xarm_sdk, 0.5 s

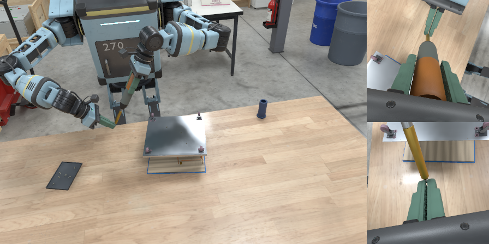R 473 -91 187, -6 70 -71, 100 8 0, 2. L 463 9 344, 5 -49 -87, -98 -17 4, 34. Base. Camera 1445 56 927, -77 12 -62, 18 98 -4
right.set_servo_cartesian([473.2, -91.5, 186.9, -179.9, -44.5, 94.6])
right.set_gripper_position(15)
left.set_servo_cartesian([462.9, 8.6, 344.3, 177.5, -29.5, -78.8])
left.set_gripper_position(266)
base.move(0.0, 0.0, 0.0)

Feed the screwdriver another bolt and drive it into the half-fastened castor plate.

right.set_servo_cartesian([473.4, -91.2, 187.5, -180.0, -44.6, 94.5])
right.set_gripper_position(0)
left.set_servo_cartesian([464.3, 10.3, 344.2, 174.3, -29.3, -73.6])
left.set_gripper_position(7)
base.move(0.1, 0.1, 0.0)
